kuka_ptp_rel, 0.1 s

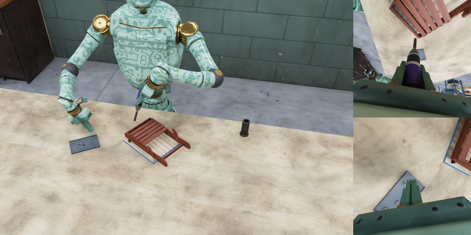R joints 48 33 -41 81 104 -104 58, 521 -189 61, -4 43 -90, -4 90 43, 2. L joints 70 38 -54 109 118 -95 6, 474 74 261, 5 -58 -81, 100 8 0, 32. Torso joints 313. Base. Camera 1659 533 1214, -74 -17 -65, -22 98 0

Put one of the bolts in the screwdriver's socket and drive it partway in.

R: PTP_REL {A1 -0.73, A2 0.89, A3 0.30, A4 0.14, A5 2.35, A6 1.68, A7 7.05}
R: GRIP(0.0)
L: PTP_REL {A1 -0.91, A2 -2.76, A3 -0.44, A4 -0.69, A5 -2.98, A6 2.19, A7 0.38}
L: GRIP(0.5)
